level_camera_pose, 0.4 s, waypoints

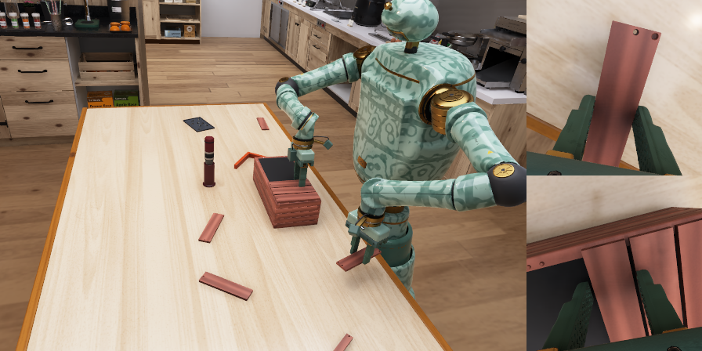R 175 699 1173, 3 100 -9, 24 -10 -97, 43. L 329 746 863, 0 100 0, -58 0 81, 37. Base. Camera 1575, 4 51 86, 100 -7 0
R544675543503600491524490403043 L582687466500600500442500581037 B500500500

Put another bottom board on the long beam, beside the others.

R545664539509594467514466407047 L575675474492594532440470574034
